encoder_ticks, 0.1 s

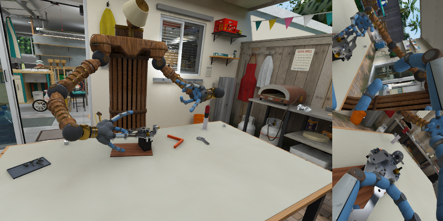R joints 45 60 -91 66 140 -86 -12, 654 -99 146, -40 89 -23, 91 41 0, 0, tips 0 -8 163, 116 0 177, 0 9 163, -116 0 177. L joints 79 52 -77 101 137 -83 138, 580 260 353, -4 -100 -6, 51 -7 86, 39, tips 0 30 163, 146 0 158, 0 -29 163, -144 0 159. Torso joints 326. Base. Camera 1548 -196 540, -90 33 -27, 33 94 7
2558,2734,1010,2804,3643,1065,1911,0,0,-8,163,116,0,177,0,9,163,-116,0,177,2951,2637,1177,3196,3609,1108,3620,39,0,30,163,146,0,158,0,-29,163,-144,0,159,326,0,0,2048

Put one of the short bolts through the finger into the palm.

2558,2738,1005,2807,3630,1073,1914,0,0,-1,158,116,0,177,0,-7,148,-116,0,177,2951,2637,1177,3196,3609,1108,3620,40,0,29,163,145,0,158,0,-30,163,-146,0,157,326,0,0,2048
